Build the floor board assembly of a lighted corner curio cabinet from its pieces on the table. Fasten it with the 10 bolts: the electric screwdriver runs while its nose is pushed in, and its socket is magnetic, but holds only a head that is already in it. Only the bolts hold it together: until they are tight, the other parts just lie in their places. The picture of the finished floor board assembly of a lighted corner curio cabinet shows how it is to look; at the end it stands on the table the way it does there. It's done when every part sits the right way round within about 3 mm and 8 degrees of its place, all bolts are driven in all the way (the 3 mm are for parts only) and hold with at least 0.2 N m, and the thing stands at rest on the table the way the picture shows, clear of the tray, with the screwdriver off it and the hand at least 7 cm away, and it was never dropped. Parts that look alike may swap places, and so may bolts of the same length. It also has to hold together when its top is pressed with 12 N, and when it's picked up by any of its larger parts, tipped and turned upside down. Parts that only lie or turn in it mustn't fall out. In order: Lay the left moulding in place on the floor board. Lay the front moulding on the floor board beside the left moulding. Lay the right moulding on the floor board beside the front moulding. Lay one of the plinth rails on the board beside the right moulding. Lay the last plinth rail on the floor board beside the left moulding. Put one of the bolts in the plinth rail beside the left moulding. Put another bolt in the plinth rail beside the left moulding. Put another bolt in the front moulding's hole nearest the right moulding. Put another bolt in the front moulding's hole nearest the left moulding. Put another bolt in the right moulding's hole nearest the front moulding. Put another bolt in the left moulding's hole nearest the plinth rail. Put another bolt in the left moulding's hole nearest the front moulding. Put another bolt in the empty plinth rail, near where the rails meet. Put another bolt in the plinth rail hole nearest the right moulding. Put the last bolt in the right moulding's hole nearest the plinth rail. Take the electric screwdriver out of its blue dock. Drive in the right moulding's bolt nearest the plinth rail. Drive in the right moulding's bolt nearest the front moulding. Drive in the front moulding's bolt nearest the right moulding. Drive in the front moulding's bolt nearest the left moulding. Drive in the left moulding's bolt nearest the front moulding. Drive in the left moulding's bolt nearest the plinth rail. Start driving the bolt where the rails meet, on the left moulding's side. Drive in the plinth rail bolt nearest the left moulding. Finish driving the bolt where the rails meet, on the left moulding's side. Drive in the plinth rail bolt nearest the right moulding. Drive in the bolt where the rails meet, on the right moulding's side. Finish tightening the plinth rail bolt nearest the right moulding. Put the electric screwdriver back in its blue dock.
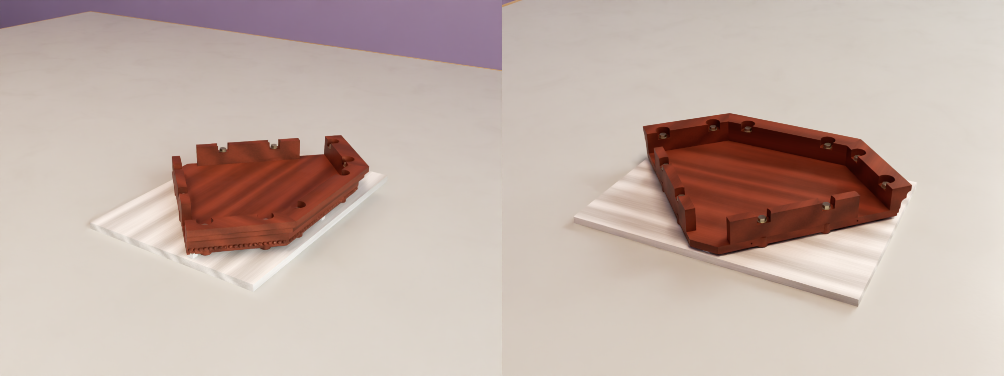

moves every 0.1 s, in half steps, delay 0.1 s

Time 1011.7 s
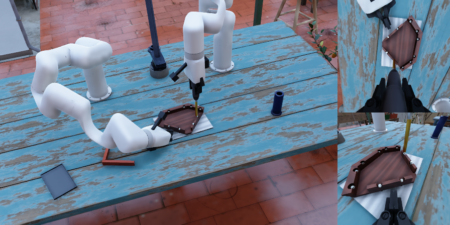C541 R479770521556552565576500435000e365694535 L509728542500600499457501590033e545636638

L503502499
hold
hold
hold
hold
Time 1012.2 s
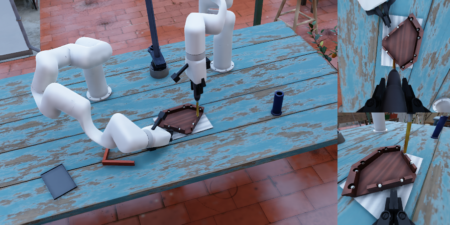C541 R479770521556552565576500435000e365694535 L510729542501600499457501590033e545636638

hold
hold
hold
hold
hold
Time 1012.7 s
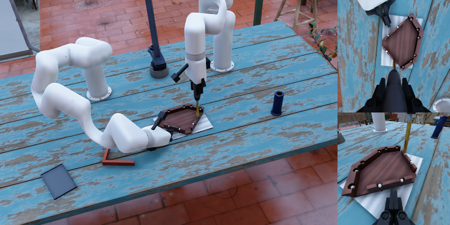C541 R479770521556552565576500435000e365694535 L510729542501600499457501590033e545636638

L499500502
L499502502
L501504503
L501504503
L501504503
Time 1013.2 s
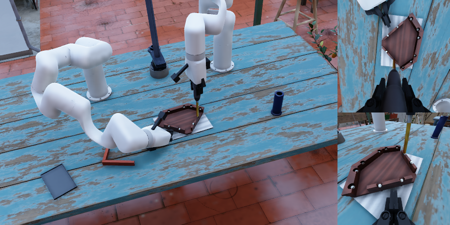C541 R479770521556552565576500435000e365694535 L510730542501600499457501590033e545636638

L501506503
L503510503
hold
L501512503
hold
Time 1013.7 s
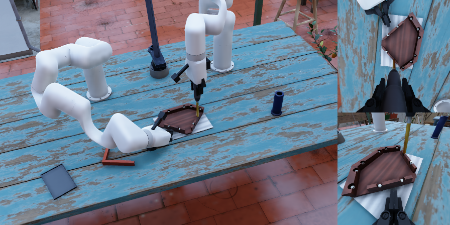C541 R479770521556552565576500435000e365694535 L510730543500600499457501590033e545636639

L501510503
hold
hold
hold
hold
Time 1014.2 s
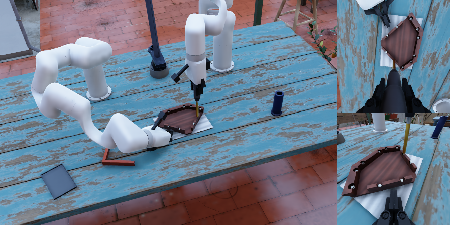C541 R479770521556552565576500435000e365694535 L510731543500600499457501590033e545636638

hold
hold
hold
hold
hold
